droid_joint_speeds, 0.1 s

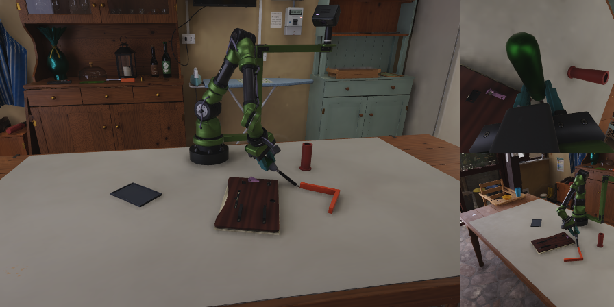R joints -51 28 -38 122 29 78 104, 251 194 68, -36 39 -85, -46 72 52, 33. Camera 1257 -93 507, -92 14 -36, 15 99 0

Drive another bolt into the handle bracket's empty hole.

[0.01, -0.04, -0.01, 0.04, 0.04, 0.01, 0.02, 1.00]
